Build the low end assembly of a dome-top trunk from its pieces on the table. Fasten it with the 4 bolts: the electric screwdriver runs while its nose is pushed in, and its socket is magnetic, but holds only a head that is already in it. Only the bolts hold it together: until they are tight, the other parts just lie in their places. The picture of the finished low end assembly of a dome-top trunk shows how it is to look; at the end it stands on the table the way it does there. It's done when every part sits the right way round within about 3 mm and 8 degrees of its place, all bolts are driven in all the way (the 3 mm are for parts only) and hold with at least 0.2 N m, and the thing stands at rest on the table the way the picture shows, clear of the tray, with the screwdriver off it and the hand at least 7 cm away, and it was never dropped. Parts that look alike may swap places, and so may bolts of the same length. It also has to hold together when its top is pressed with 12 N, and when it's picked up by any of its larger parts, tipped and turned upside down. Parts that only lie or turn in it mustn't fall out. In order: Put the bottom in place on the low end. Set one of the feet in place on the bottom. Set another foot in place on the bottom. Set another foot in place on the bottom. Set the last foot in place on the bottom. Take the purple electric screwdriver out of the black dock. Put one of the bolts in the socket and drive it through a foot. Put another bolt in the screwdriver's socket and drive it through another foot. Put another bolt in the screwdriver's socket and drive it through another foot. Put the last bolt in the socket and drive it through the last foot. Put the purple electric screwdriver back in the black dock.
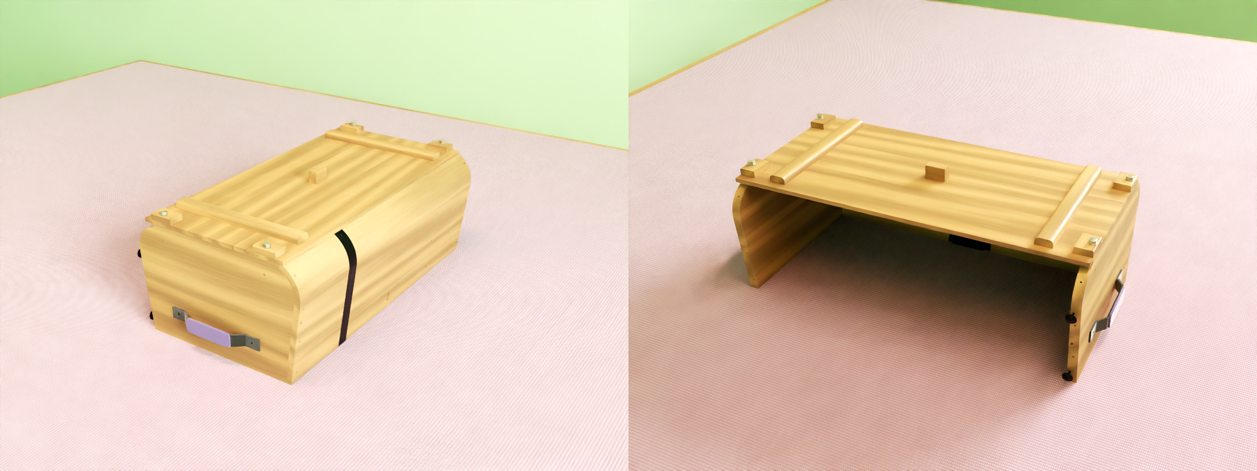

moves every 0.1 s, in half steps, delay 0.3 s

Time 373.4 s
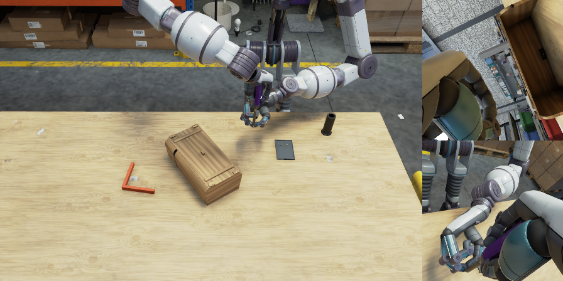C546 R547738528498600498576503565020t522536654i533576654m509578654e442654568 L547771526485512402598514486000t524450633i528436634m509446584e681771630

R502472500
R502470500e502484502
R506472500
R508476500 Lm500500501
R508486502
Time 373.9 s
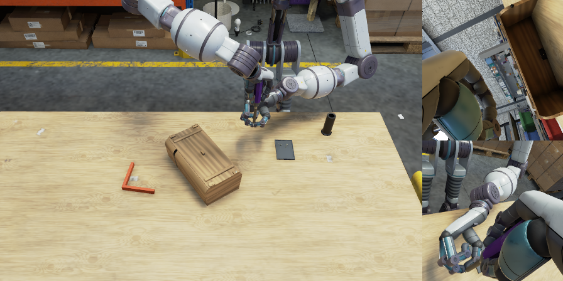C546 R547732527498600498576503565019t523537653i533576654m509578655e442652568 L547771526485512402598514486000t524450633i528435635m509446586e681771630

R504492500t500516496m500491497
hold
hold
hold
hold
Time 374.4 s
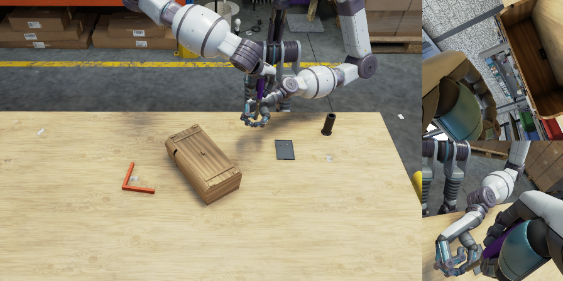C546 R549730528498600498576503565019t523537654i534576654m509578655e443651568 L547771526485512402598514486000t524450633i528435635m509446586e681770630

hold
hold
hold
Rm500491496
hold
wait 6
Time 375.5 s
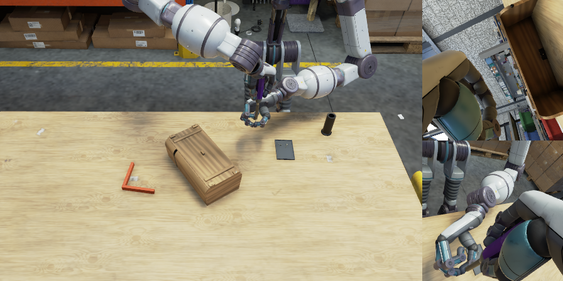C546 R549730528498600498576503565019t523537654i534576654m509578655e443651568 L547771526485512402598514486000t524450633i528435635m509446586e681770630

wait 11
Rt500516495
hold
hold
hold
hold
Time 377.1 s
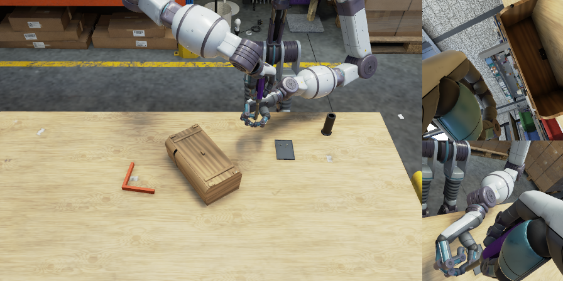C546 R549730528498600498576503565019t523537653i534576654m509578655e443651568 L547771526485512402598514486000t524450633i528435635m509446586e681770630

Ri499495499
hold
hold
hold
hold
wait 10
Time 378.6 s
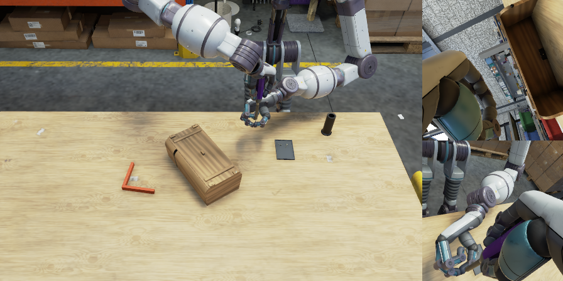C546 R549730528498600498576503565019t523537653i534576654m509578655e443651568 L547771526485512402598514486000t524450633i528435635m509446586e681770630

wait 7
Rt499516495
hold
hold
hold
Rt501516496
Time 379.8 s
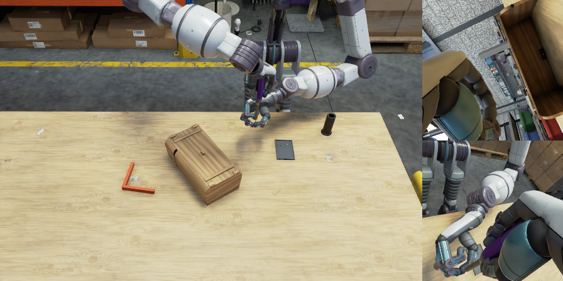C546 R549730528498600498576503565019t522537653i534576654m509578655e443651568 L547771526485512402598514486000t524450633i528435635m509446586e681770630

hold
hold
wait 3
R492492502 L502498512t500500499i500499500m500500501
R482488506500504500500 L505496526t500503500i499495500m499500504
R460490511500510500500e467496537 L511498540506498502500t500505500i499493500m499500506
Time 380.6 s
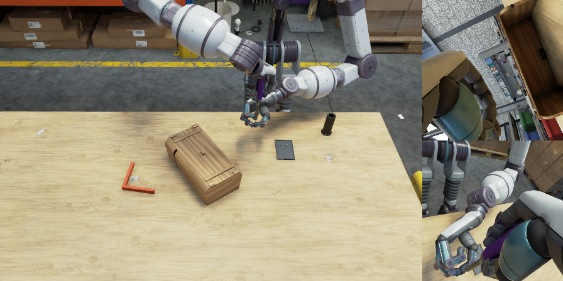C546 R549730528498600498576503565019t522537653i534576654m509578655e443651568 L547771526485512402598514486000t524450633i528435635m509446586e681770630

R438496517500514500500 L517500544514496504500t500505500i499493500m500501504
R418502522500518500500e439506575 L521508534522492506500t500503500m500500503
R408506524500522500500t502516496 L524514518528488507500
R404512526500522500500 L526520507532488509500e516490494
R404516526500522500500 L526522503534488509500
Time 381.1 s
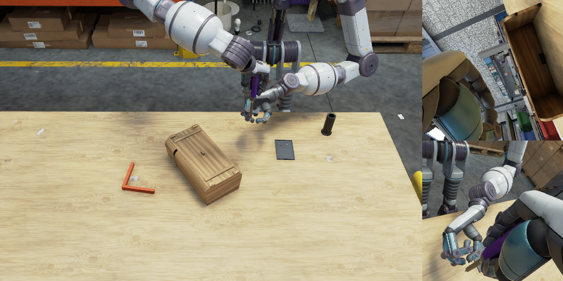C546 R537729531498600498581503558019t522537653i534576654m509578655e433651579 L551772535487521403598518491000t524456633i527427635m509446592e685769635

R408518524500522500500e450516595 L526520501534486509500
R410522524500522500500 L526520501534486509500
R410526524500522500500 L528520501534488509500
R410532522502524500500 L528522503534488509500
R412530518500522502500 L528520501534488509500
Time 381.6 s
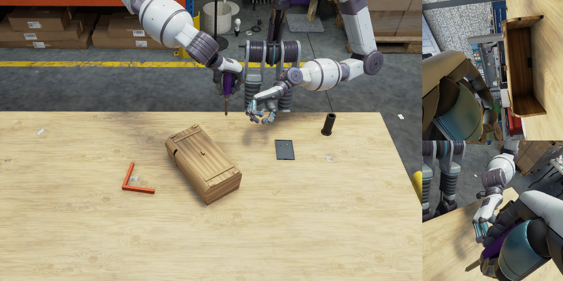C546 R515733536498600498591502542019t523537654i534576654m509578655e419656604 L557777536494545411596525506000t524456633i527427635m508446593e689767634

R414530518500522502500t500516495 L526520499534486509500
R430532517500518500500 L528522499534486507500
R448534513500512500500 L528522499534488507500
R472532507500506502500 L530522497534488509500
R490528500 L530522497534488509500
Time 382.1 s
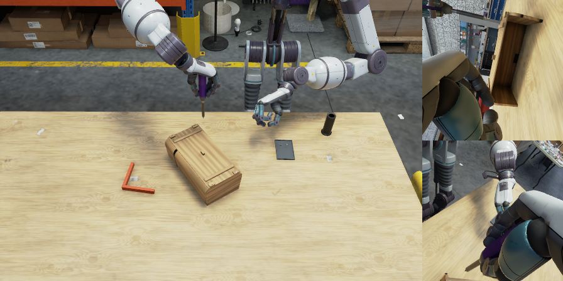C546 R490742542498600499598502522019t523537653i534576654m509578655e412662625 L565785538498572431592528527000t524456633i527427635m508446593e692765632

R500518500 L530524499534488509500
R500506502500500500500 L530522497534488509500
L528522499534488509500
L526524499534486509500
L528526499536486509500
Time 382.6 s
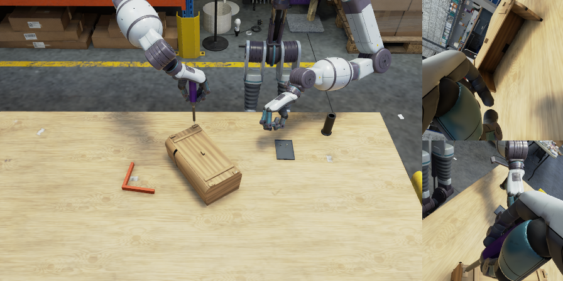C546 R487748543498600499598502519019t523537653i534576654m509578655e411663628 L573792538498589455586525545000t524456633i527427635m508446593e696762629

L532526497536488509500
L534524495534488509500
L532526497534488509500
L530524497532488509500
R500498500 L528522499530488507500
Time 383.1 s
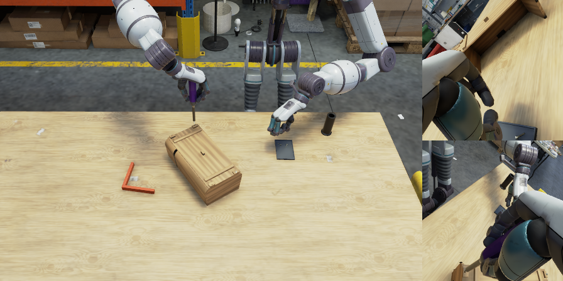C546 R486748543498600499598502519019t523537653i534576654m509578655e411663628 L580799539493599484578515561000t524456633i527427635m508446593e700759626

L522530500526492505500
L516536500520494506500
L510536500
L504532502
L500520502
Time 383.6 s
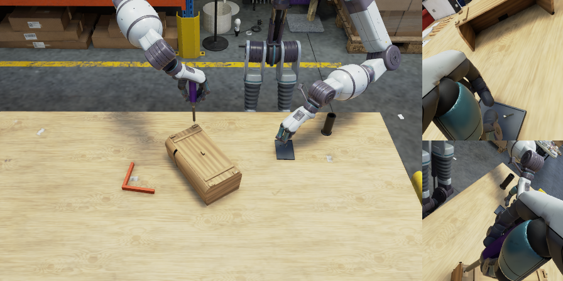C546 R486748543498600499598502519019t523537653i534576654m509578655e411663628 L586806540487599508572504570000t524456633i527427635m508446593e702757624

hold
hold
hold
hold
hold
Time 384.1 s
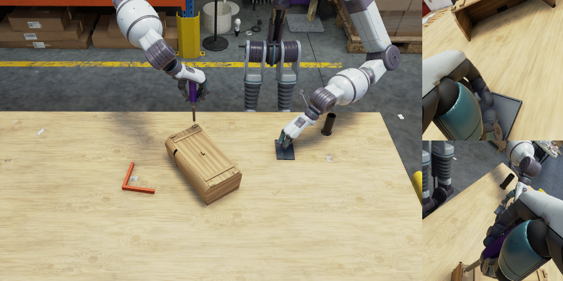C546 R486748543498600499598502519019t523537653i534576654m509578655e411663628 L587811540486599509571503570000t524456633i527427635m508446593e702757625

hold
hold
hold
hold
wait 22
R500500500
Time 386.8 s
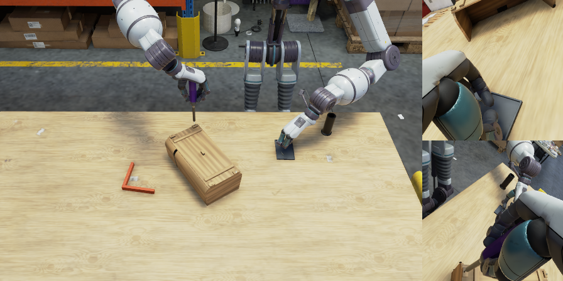C546 R486748543498600499598502519019t523537653i534576654m509578655e411663628 L587811540486599509571503570000t524456633i527427635m508446593e702757625

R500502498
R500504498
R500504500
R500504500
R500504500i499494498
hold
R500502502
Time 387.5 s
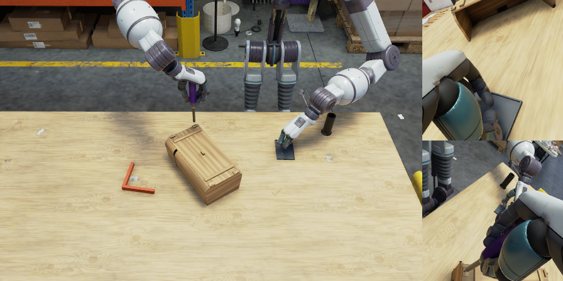C546 R486749543498600499598502519019t523537653i534576654m509578655e411663627 L587811540486599509571503570000t524456633i527427635m508446593e702757625

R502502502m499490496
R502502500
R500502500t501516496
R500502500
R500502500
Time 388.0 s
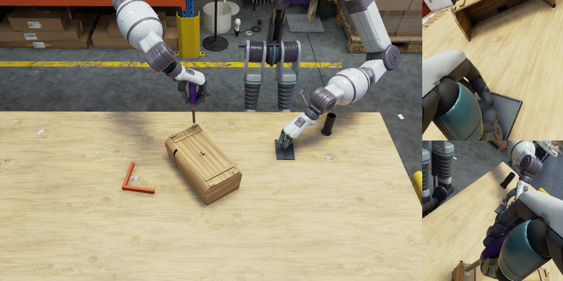C546 R487751543498600499598502519019t522537653i534576654m509578655e411663627 L587811540486599509571503570000t524456633i527427635m508446593e702757625

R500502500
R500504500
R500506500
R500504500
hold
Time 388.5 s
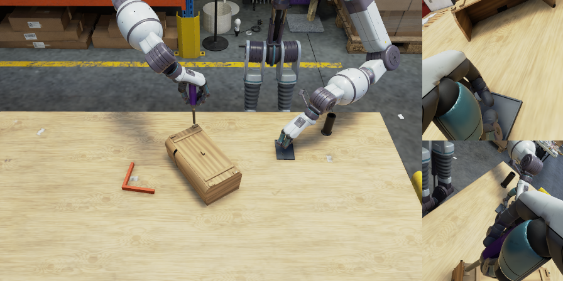C546 R486752543498600499598502519019t522537654i534576654m509578655e411664627 L587811540486599509571503570000t524456633i527427635m508446593e702757625

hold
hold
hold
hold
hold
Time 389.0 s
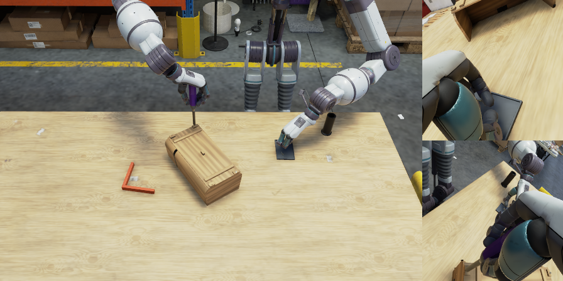C546 R486753543498600499598502519019t522537654i534576654m509578655e412664626 L587811540486599509571503570000t524456633i527427635m508446593e702757625

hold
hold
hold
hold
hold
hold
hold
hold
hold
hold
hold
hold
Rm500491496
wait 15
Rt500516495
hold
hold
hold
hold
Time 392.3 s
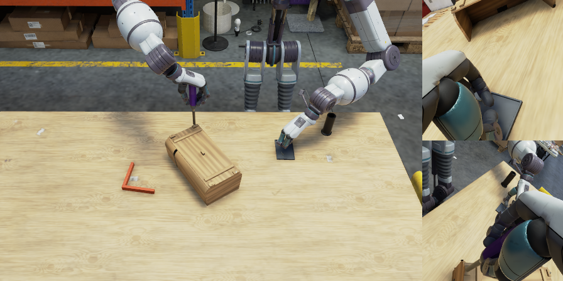C546 R486753543498600499598502519019t522537653i534576654m509578654e412664626 L587811540486599509571503570000t524456633i527427635m508446593e702757625

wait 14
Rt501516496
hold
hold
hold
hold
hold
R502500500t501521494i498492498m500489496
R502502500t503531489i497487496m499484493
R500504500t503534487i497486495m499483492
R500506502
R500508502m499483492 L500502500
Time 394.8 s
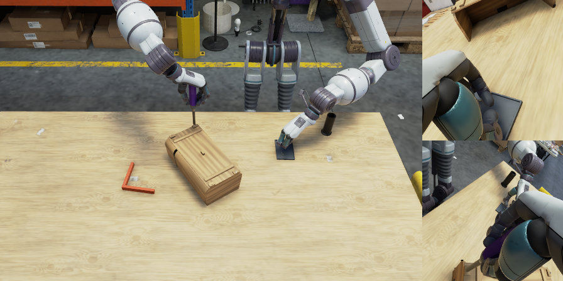C546 R487753543498600499598502519019t522537653i533576654m509578655e412664626 L587811540486599509571503570000t524456633i527427635m508446593e702757625

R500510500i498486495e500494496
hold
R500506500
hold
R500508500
